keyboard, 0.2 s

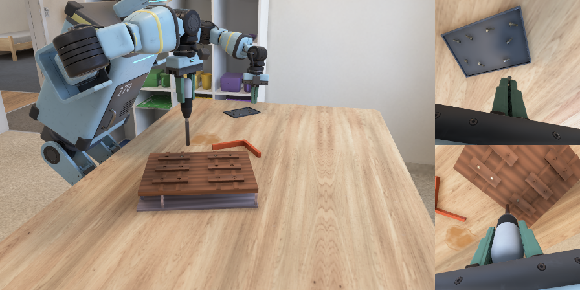R -94 282 1067, 0 100 0, -57 0 -82, 36. L 164 458 1657, -6 99 -16, 100 6 1, 2. Base. Camera 1286, 0 38 93, 100 1 0

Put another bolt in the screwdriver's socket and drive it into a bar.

R> d23 r13 w36 x36 L> a7 r11 s21 k6 e14 l1 z3
